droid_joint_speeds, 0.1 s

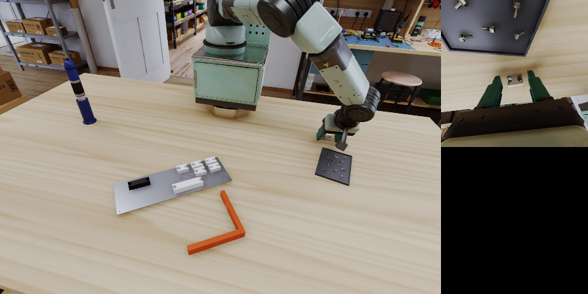R joints -29 78 45 91 -30 48 -109, 147 393 782, -53 -6 -85, 11 -99 1, 53. Camera 897 161 1247, -77 -16 -61, -23 97 3

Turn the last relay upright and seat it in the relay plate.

[0.00, 0.00, 0.00, 0.00, 0.00, 0.00, 0.00, 0.43]
